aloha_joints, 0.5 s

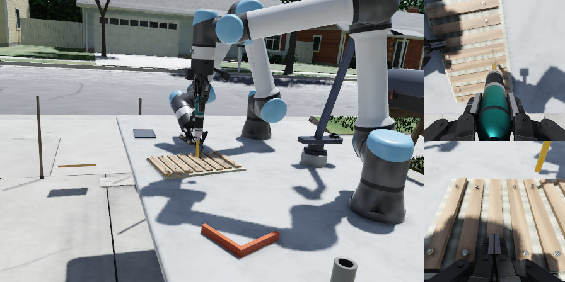R joints -5 21 133 132 35 63, 448 -119 44, -15 83 -53, 98 18 0, 0. L joints 28 13 92 105 90 28, 500 33 236, 0 1 -100, 0 100 1, 30. Camera 846 1185 443, -31 -91 -26, -95 31 7
[0.492, 0.220, 1.612, 1.830, 1.574, 0.492, 0.35, -0.084, 0.362, 2.325, 2.302, 0.608, 1.106, 0.00]

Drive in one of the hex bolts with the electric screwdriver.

[0.491, 0.226, 1.642, 1.870, 1.570, 0.490, 0.23, -0.084, 0.363, 2.325, 2.302, 0.607, 1.106, 0.00]
